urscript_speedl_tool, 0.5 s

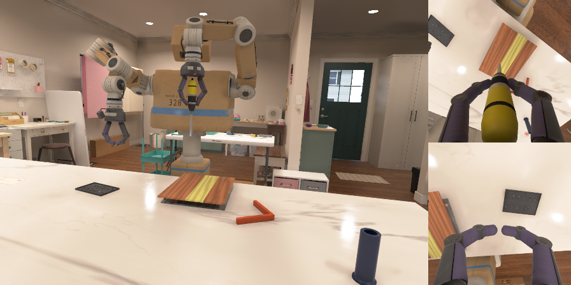R -381 185 1000, 0 100 0, -93 0 36, 6, tips 0 -12 130, 0 11 131. L -85 4 1005, 0 100 0, 93 0 36, 25, tips 0 21 145, 0 -21 146. Base. Camera 378, 1 16 99, 100 -4 0

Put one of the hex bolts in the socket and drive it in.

speedl(in_tool([-0.001, -0.002, 0.000, 0.00, 0.00, 0.00]), a=5) # right
rq_move(243) # right
set_thumb([0.000, 0.000, 0.000]) # right
set_index([0.000, 0.000, 0.000]) # right
speedl(in_tool([-0.001, 0.002, 0.000, 0.00, 0.00, 0.00]), a=5) # left
rq_move(235) # left
set_thumb([0.000, 0.000, 0.000]) # left
set_index([0.000, 0.000, 0.000]) # left
set_base([-0.017, -0.097, -0.140])
